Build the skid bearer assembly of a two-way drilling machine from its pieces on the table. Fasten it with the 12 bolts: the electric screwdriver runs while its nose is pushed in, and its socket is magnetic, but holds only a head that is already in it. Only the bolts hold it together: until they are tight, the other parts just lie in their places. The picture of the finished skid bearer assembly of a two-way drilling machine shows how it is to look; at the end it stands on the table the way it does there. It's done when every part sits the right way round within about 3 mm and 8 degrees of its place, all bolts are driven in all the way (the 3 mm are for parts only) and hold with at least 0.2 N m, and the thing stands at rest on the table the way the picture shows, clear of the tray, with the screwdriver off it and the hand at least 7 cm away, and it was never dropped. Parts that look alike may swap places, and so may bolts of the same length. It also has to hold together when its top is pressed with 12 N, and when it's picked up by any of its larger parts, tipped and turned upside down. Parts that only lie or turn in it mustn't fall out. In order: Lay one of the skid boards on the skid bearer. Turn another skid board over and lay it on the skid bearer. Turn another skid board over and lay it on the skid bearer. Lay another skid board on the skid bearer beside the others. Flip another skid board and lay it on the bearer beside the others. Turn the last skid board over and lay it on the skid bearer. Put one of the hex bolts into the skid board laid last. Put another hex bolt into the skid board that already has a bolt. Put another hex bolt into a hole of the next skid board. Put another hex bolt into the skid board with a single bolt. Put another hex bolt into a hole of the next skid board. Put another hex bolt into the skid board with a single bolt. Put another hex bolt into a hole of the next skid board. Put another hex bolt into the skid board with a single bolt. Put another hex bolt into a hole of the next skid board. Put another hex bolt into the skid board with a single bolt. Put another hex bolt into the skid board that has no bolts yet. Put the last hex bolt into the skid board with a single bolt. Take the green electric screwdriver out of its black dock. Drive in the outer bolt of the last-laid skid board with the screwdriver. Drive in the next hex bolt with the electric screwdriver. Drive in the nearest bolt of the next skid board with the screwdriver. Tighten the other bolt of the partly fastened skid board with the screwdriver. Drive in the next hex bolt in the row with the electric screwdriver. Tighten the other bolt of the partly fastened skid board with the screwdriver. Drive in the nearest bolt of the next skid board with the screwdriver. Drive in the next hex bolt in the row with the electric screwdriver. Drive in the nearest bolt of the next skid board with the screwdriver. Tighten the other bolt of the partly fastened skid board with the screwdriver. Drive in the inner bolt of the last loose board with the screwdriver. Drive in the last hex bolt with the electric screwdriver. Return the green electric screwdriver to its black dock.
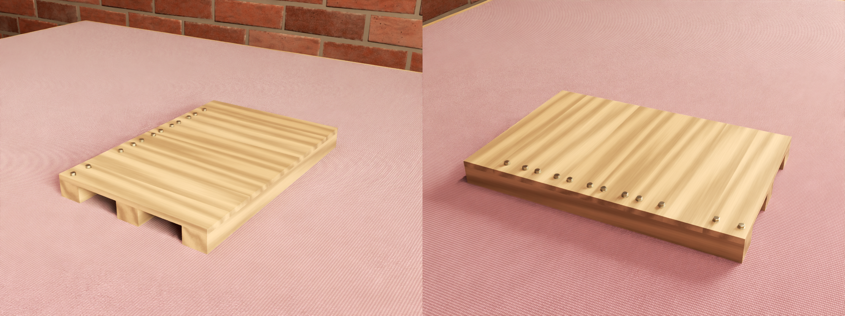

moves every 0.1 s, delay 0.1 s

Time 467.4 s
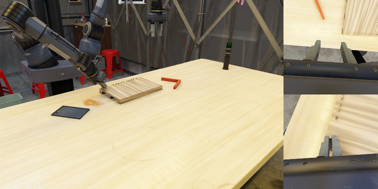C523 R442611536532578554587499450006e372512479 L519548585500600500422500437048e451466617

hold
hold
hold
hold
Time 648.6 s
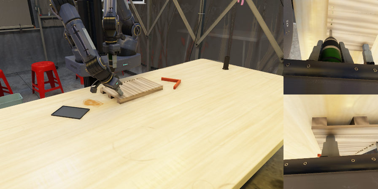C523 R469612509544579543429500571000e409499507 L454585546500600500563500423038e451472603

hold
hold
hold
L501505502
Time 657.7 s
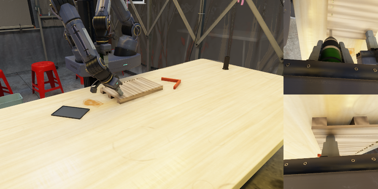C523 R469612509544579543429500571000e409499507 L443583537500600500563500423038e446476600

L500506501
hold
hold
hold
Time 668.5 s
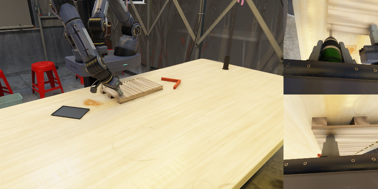C523 R469612509544579543429500571000e409499507 L439585534500600500563500423038e445479596

L500506501
hold
hold
hold
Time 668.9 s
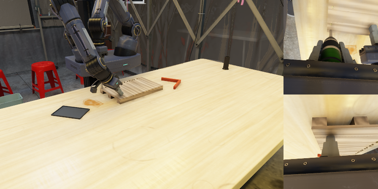C523 R469612509544579543429500571000e409499507 L439585533500600500563500423038e445479596

hold
hold
hold
hold
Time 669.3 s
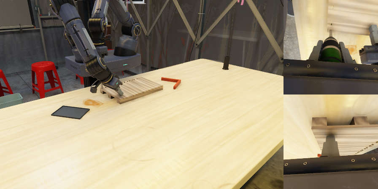C523 R469612509544579543429500571000e409499507 L439585533500600500563500423038e445479596

L501506501
hold
hold
hold
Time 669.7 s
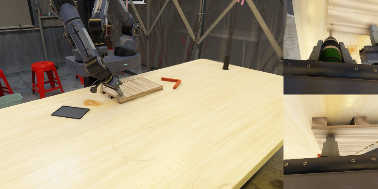C523 R469612509544579543429500571000e409499507 L439585533500600500563500423038e445479596

hold
hold
hold
hold
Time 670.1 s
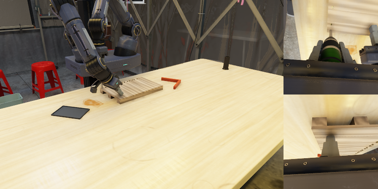C523 R469612509544579543429500571000e409499507 L439585533500600500563500423038e445479596

L500506501
hold
hold
hold
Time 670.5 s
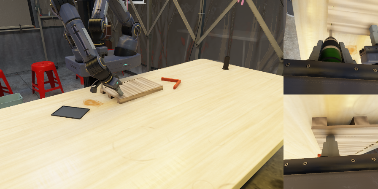C523 R469612509544579543429500571000e409499507 L439586533500600500563500423038e445480596

hold
hold
hold
hold
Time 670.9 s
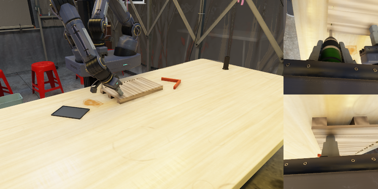C523 R469612509544579543429500571000e409499507 L439586533500600500563500423038e445480596

L501506501
hold
hold
hold
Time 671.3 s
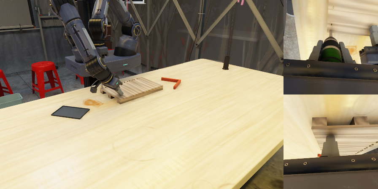C523 R469612509544579543429500571000e409499507 L439586534500600500564500423038e445480596

hold
hold
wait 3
Le503501497
hold
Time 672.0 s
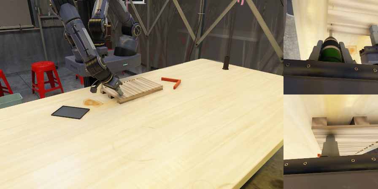C523 R469612509544579543429500571000e409499507 L439586534500600500563500423038e445480596

hold
hold
hold
hold
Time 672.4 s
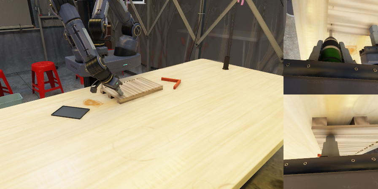C523 R469612509544579543429500571000e409499507 L439586534500600500563500423038e446479595

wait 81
L500503501
L500500501
L500495501
L500490501
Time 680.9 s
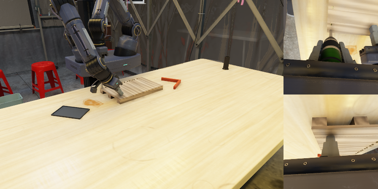C523 R469612509544579543429500571000e409499507 L439585533500600500563500423038e446479595

L500489502
L500488502
R499500502 L500492502
R499498502 L500493501
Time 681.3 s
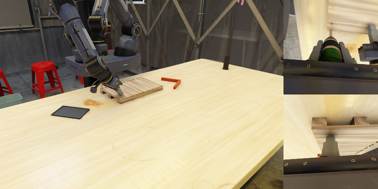C523 R469612509544579543429500571000e409499507 L439582534500600500563500423038e446478598

R499492501 L501492501
R500486501 L501489502
R497478500499497501500 L504483504500501500500
R494471499498493502500 L508476506500503500500
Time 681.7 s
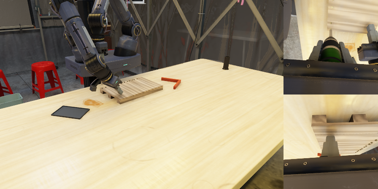C523 R468609509544579543429500571000e408496508 L439579534500600500563500423038e447476599

R489463496496488504500 L516471509500505500500
R484457494494484505500 L522468512500507500500
R480452491492481505500 L529468516500509500500
R478452489492479505514 L535474520500509500500
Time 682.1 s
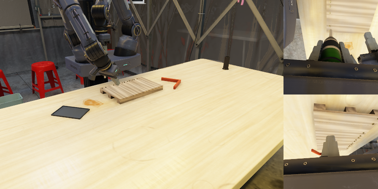C523 R464594508533583545419500559000e407486517 L445568537500600500558500418038e453471605

R478451489492478505508 L540482523500510500500
R478450489491478504512 L543489525500510500500
R477449490490478503500 L545494526500510499500
R476450490491478502504 L546497526501510499500
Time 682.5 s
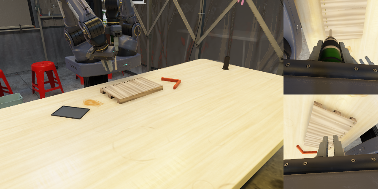C523 R455574503514590541405500532014e404476527 L461560545499600499546500411038e466464615

R476453488491478502500 L545499526501510500500
R474458485490478501506 L546499526500510500500
R470468482490479500500 L546499526500510500500
R464477477490478500507 L547499526500510500500
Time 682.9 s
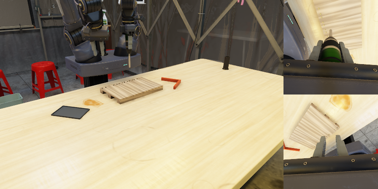C523 R445554497501595530400500501024e397470536 L480560555500600500532500405038e478460623

R459487474490478499500 L547498525500509500500
R454494472491479498506 L548497526500509499500
R451498472491479497500 L548498527500510499500
R453500472491479497507 L547500527500510499500
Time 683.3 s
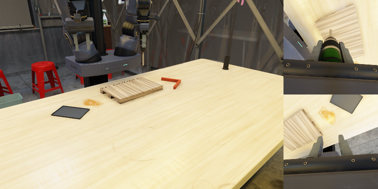C523 R427548486495599516404500470037e390468541 L500560566499600500519500402038e489460632

R455500473491480496500 L548500528500510500500
R461499475492482496506 L548499527500510500500
R470498481494486497500 L547498526500510500500
R481498489496491498500 L546498525500510499500
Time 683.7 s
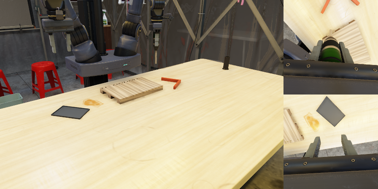C523 R409548475498600503417500445050e384467544 L520560577499600500504500400038e497461640

R490499495498495499500 L546498525500510499500
L546499525500509499500
L546500526501509500500
L546499527501510500500
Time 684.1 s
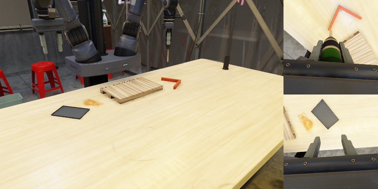C523 R404548472500600500422500437050e383467544 L540560587500600500490500401038e501462642

L548499527500510499500
L548499526499510499500e511503484
L547498526500510499500
L546497526500511500500
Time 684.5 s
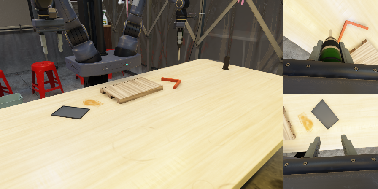C523 R404548472500600499422500437050e383467545 L560560597499600500476500403038e505463638

L545498526500510500500
L545499525500510499500
L546499525500510499500
L546500525500510499500
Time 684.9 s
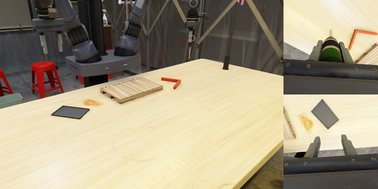C523 R404548472500600499422500437050e383467545 L579560608499600500462500408038e514466631

L546500526500510499500
L545499526500510500500
L545499526500510500500
L545500525500510499500
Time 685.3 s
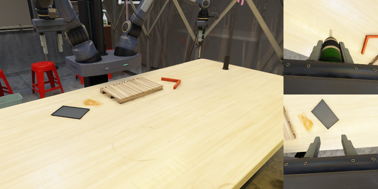C523 R404548472500600499422500437050e383467545 L599560618499600500449500414038e527474627

L542500524500509499500
L536500522500508499500
L527500516500506499500
L517500510500504499500
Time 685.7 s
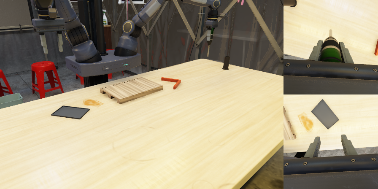C523 R404548472500600499422499437050e383467545 L617561627499600500438499422038e540486628

L507499505500502499500
hold
hold
L499498500
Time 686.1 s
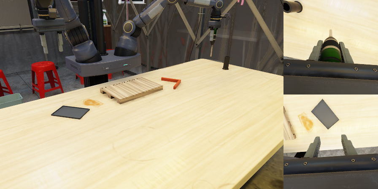C523 R404548472500600499422499437050e383467545 L621562630500600500435500424038e544491629

hold
hold
B501506500
B503518500
B506533500
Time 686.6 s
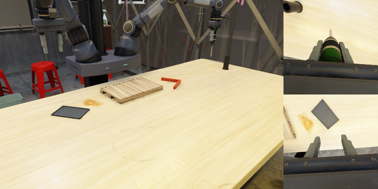C523 R404548472500600500422500437050e383467545 L622561630500600500435500424038e545491629

B508546500
B510555500
B510559500
B510558500
